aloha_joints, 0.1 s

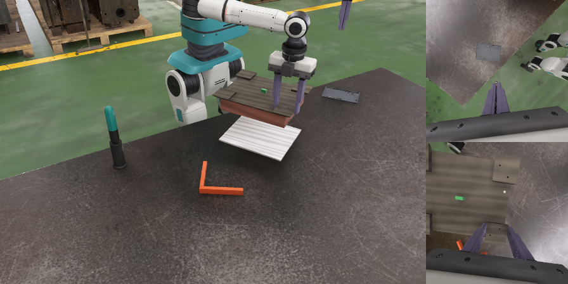R joints 93 20 -100 52 -83 85 -79, 615 -197 196, 0 -1 -100, 94 34 0, 58. L joints 70 74 -57 110 -91 105 -16, 399 391 261, 0 0 -100, -76 -65 0, 2. Torso joints 403. Base. Camera 1239 -1021 802, -62 52 -59, 64 76 0
[1.222, 1.296, -0.993, 1.915, -1.580, 1.829, -0.274, 0.01, 1.624, 0.355, -1.745, 0.901, -1.441, 1.481, -1.380, 0.45, 0.403, 0.000, 0.000, 0.000]

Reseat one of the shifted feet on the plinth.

[1.223, 1.295, -0.993, 1.916, -1.579, 1.830, -0.274, 0.00, 1.623, 0.364, -1.744, 0.910, -1.439, 1.480, -1.379, 0.38, 0.403, 0.000, 0.000, -0.001]
